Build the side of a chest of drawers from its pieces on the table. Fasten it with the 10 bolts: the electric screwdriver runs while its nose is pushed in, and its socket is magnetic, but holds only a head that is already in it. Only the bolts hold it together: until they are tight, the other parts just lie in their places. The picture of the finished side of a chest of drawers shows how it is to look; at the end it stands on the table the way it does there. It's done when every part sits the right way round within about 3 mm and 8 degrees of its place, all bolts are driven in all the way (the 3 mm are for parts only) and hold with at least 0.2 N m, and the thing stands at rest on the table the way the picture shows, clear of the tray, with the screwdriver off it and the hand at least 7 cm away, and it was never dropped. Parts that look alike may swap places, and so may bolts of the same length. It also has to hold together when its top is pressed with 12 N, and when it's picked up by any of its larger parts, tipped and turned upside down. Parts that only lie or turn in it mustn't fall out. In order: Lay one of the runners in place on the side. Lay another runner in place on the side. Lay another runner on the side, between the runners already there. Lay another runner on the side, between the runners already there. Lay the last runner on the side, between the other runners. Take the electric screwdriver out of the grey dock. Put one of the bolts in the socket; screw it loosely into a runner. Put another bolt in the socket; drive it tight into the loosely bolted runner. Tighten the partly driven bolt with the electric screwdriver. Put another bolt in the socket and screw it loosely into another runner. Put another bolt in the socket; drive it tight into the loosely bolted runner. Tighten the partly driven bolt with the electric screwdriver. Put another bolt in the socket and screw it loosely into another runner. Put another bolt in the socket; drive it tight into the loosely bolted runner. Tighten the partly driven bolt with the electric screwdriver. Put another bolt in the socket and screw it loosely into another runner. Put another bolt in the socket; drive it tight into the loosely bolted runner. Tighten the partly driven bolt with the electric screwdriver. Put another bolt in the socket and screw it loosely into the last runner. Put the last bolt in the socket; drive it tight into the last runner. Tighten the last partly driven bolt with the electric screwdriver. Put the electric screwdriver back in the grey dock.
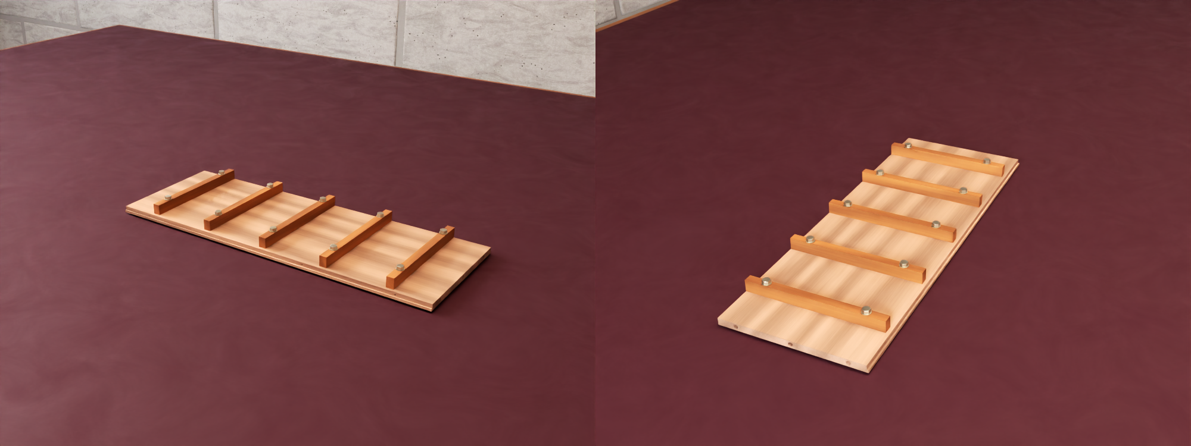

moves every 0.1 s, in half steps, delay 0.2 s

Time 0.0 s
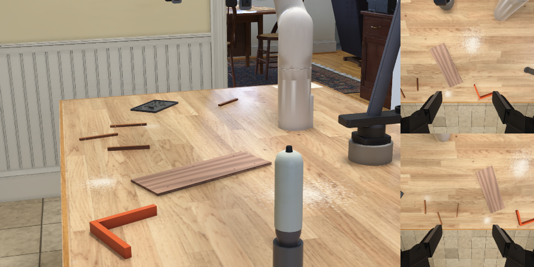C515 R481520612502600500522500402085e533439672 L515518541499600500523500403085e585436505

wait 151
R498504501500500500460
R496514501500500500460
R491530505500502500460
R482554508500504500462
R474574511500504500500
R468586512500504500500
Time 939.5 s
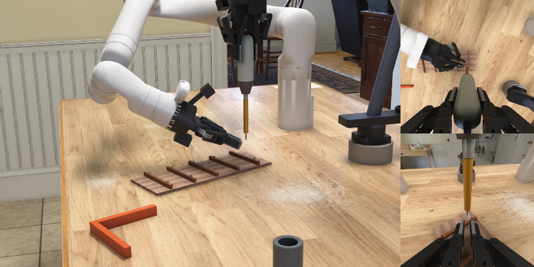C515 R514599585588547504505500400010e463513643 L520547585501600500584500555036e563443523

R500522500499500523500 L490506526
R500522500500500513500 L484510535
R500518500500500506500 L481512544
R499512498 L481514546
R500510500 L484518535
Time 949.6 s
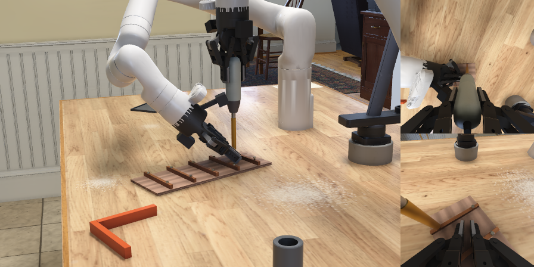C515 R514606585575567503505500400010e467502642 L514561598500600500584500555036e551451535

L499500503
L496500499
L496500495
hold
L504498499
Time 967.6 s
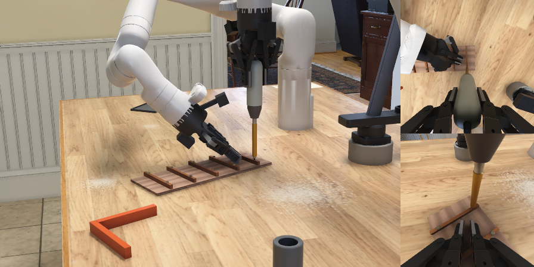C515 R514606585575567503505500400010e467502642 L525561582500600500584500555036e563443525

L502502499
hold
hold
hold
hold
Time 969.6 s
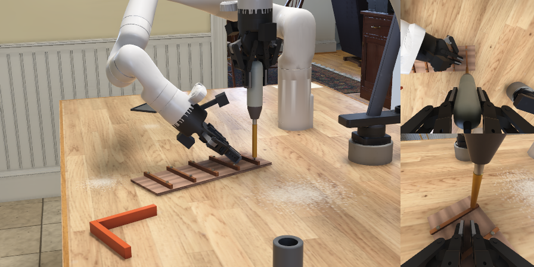C515 R514606585575567503505500400010e467502642 L525561582500600500584500555036e563443525

hold
hold
hold
hold
hold
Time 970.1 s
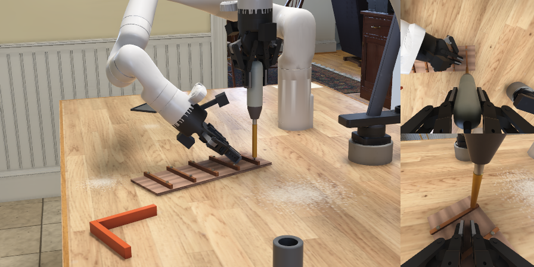C515 R514606585575567503505500400010e467502642 L525561582500600500584500555036e563443525

hold
L500504500
L501506497
L501508497
hold
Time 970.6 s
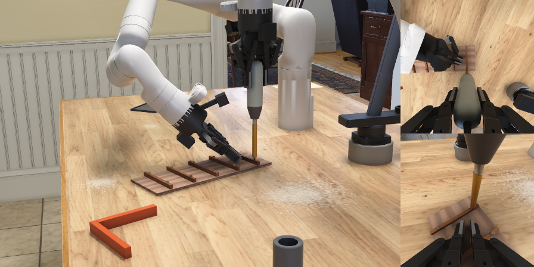C515 R514606585575567503505500400010e467502642 L525561582500600500584500555036e563443525

L502506499
L501508497
L501506497
L501508497
hold
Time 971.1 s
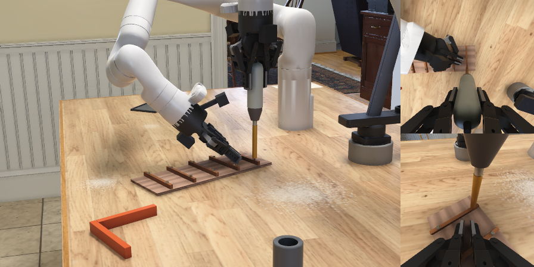C515 R514606585575567503505500400010e467502642 L525562582500600500584500555036e563443524

L502508499
L502508499
hold
L503508497
L503510497
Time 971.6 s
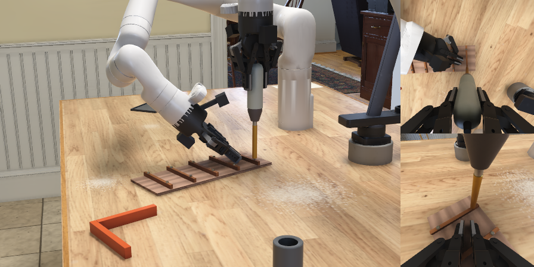C515 R514606585575567503505500400010e467502642 L525562582500600500583500555036e563443525

hold
hold
L501508497
hold
hold
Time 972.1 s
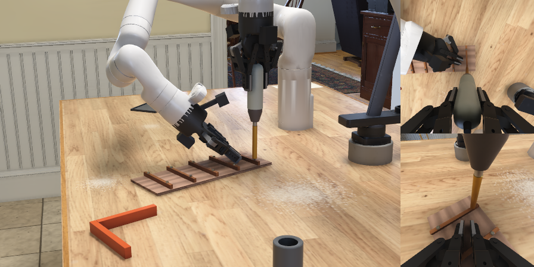C515 R514606585575567503505500400010e467502642 L525562582500600500583500555036e563443525

L502510499
hold
hold
hold
hold
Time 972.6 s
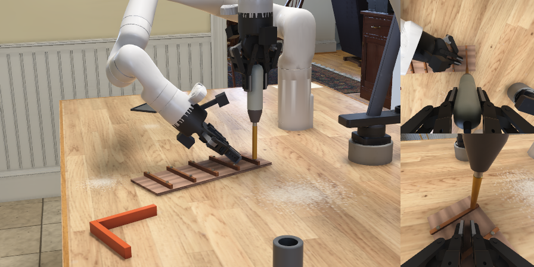C515 R514606585575567503505500400010e467502642 L525563582500600500584500555036e563443525

L501510497
hold
hold
hold
hold
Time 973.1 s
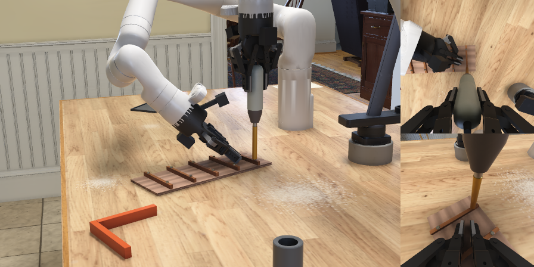C515 R514606585575567503505500400010e467502642 L525563582500600500584500555036e563443525

hold
L503510497
hold
hold
hold
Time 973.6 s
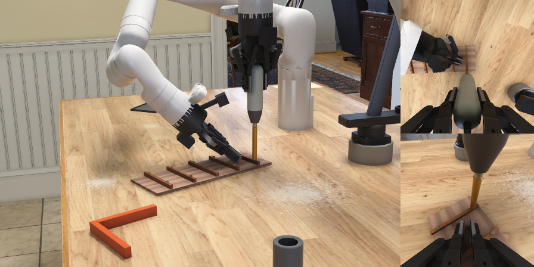C515 R514606585575567503505500400010e467502642 L525563582500600500584500555036e563443525

hold
hold
L501510497
hold
hold
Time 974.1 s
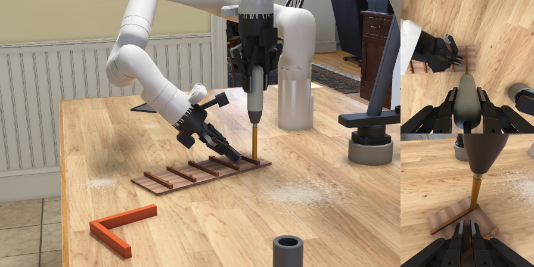C515 R514606585575567503505500400010e467502642 L525563582499600500583500555036e563443525

hold
hold
hold
hold
hold
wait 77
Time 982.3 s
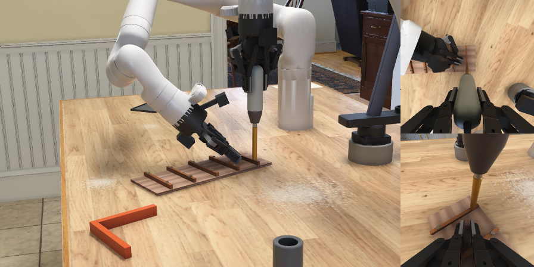C515 R514606585575567503505500400010e467502642 L525563582500600500584500555036e563443525

hold
hold
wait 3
L500504500
L500496500
L498490501
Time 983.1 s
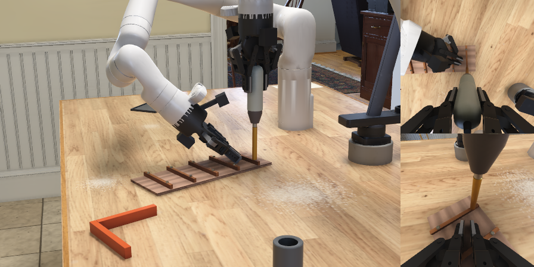C515 R514606585575567503505500400010e467502642 L525563582500600500584500555036e563443525

L500484500
L498474501
L499468503
R498500501 L499472503
R496486501 L500476500
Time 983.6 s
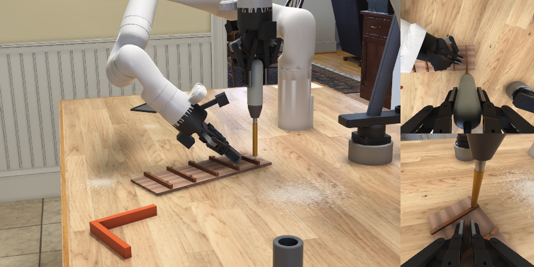C515 R514606585575567503505500400010e467502642 L525559582500600500584500555036e563443524

R487460500 L498478492
R475438500 L500480479
R458436505499502504500 L499474458
R449448517500506506500 L499464437
R455458536501510515500 L496466417500504500500
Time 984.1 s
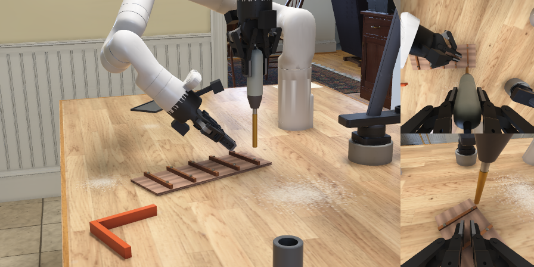C515 R511599585574567503505500400010e468497644 L525554580501600499584500555036e566441522

R474464555501514523530 L499476406500506500500
R486466568501518529500 L500484401500508500500
R491468575502520531500e580386573 L499486399500508500500
R494466573504520530500 L497486400497508499500
R494466573506520532500 L497484400497506499500
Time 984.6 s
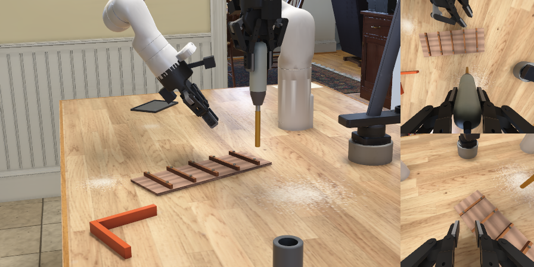C515 R502587596562578496494500400029e477478659 L524547558500600500586500551036e580437510

R493466576506520532500 L497484400500508500500
R493466576506520532500 L498486398500508500500
R492466574507520529500 L499486399498508501500
R494466573509520529500 L499486399498508501500
R494466573512520530500 L498486398499506498500
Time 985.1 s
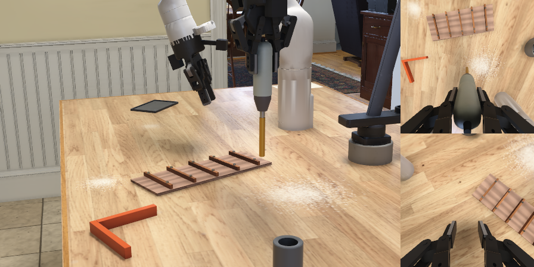C515 R500577618532594491473500404040e505452673 L524544528500600500590500544036e593435505

R494468571511518528500 L498484398499506498500
R493472561510516524500 L495484399498508501500
R495478550510512518500 L495486401498508501500
R498484534508508512500 L497488400497508499500
R500490521505506509500 L496486398498508501500
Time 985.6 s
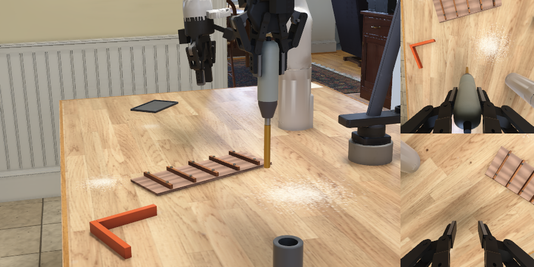C515 R498569636507600496457500410040e539438675 L523540501500600500593500537036e599435505

R499496511 L496486398500508500500
L497486400500508500500
L497486400499506498500
L497486400498506501500
L499486399498508501500
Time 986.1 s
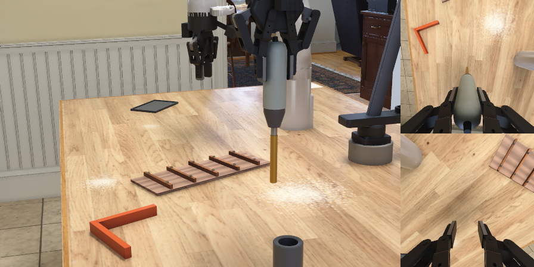C515 R498567641501600499454500411040e549436673 L522537474500600500596500530036e594435503

L499486399498508501500
L498488398499506498500
L497494400500504500500
L497498406
L498502416
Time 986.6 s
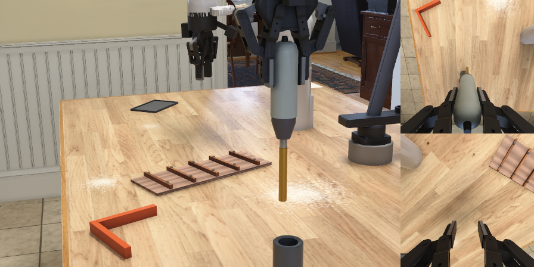C515 R498567641502600499454500411040e548436673 L522534446500600500597500523036e582437497

L498510442
L497520465
L499520485
L501514496
L500506500
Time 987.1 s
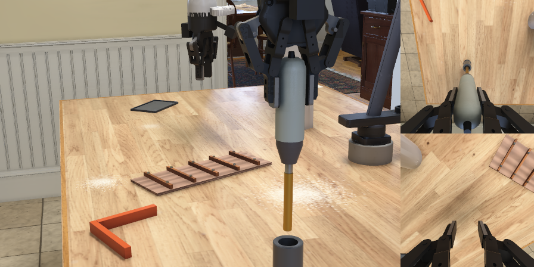C515 R498567641502600499454500411040e548436673 L521537430500600500597500523036e573440487

hold
hold
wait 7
L500500500
L500506500
L500516500
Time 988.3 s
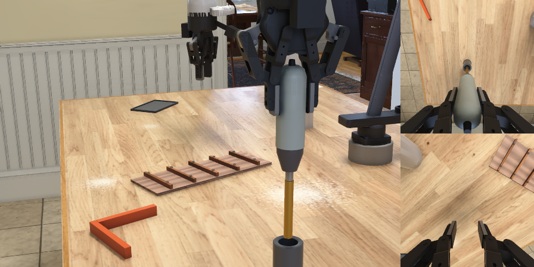C515 R498567641502600499454500411040e548436673 L522539430500600500597501523036e572440487

L500530500
L500542500
L500548500
L500550500
L502552499
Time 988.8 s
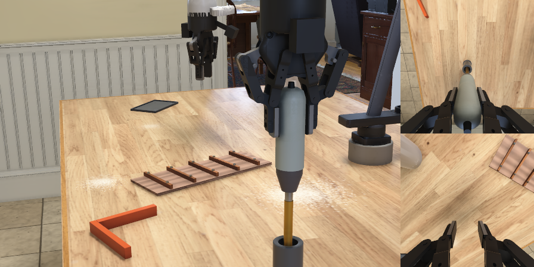C515 R498567641502600499454500411040e548436673 L522547430500600500597500523036e571441486

L501550502
L500542500
L498536501
L500524500
L500512500
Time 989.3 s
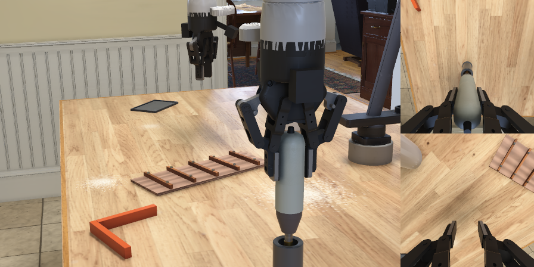C515 R498567641502600499454500411040e548436673 L522559430500600499597501523036e567443482

L500502500
hold
hold
hold
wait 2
L500500500
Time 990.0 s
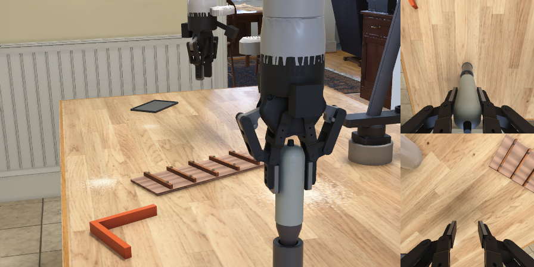C515 R498567641502600499454500411040e548436673 L522563430500600500597501523036e565443481

hold
L500502500
L500502500
L500502500
L500502500
L500502500
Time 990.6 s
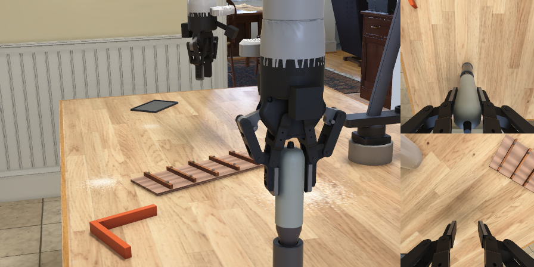C515 R498567641502600499454500411040e548436673 L522564430500600500597501523036e565444481

L500502500
L500500500
L500502500
hold
hold
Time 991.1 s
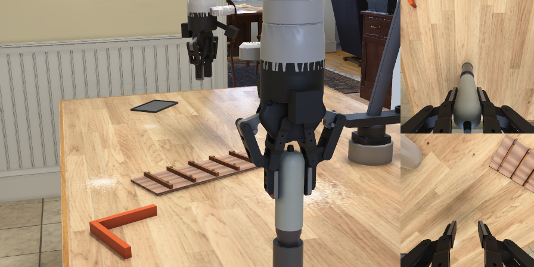C515 R498567641502600499454500411040e548436673 L521565430499600500597501523036e565444480

hold
hold
Le514500485
hold
hold
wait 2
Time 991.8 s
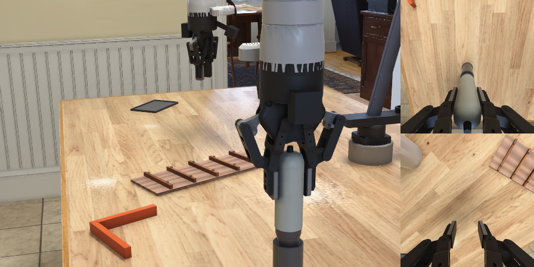C515 R498567641502600499454500411040e548436673 L521565430499600500597501523036e567444479

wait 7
L500500500499500498524
hold
hold
hold
hold
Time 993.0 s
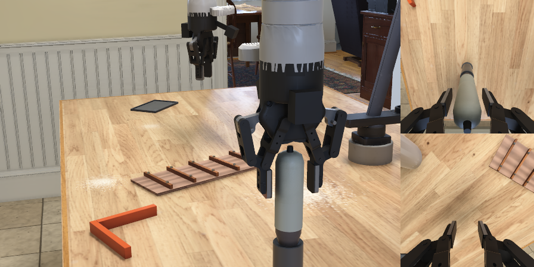C515 R498567641502600499454500411040e548436673 L521565430500600499597500523055e566444478

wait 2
L500496500
L500486500
L500468500
L502452499
L502442499
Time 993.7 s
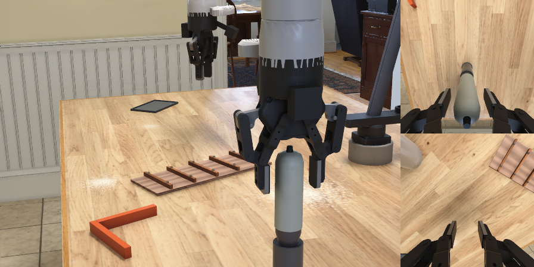C515 R498567641502600499454500411040e548436673 L521563430500600499597500523060e567444479

L500434500
L500434500
L497434499
L499444498
L500454500
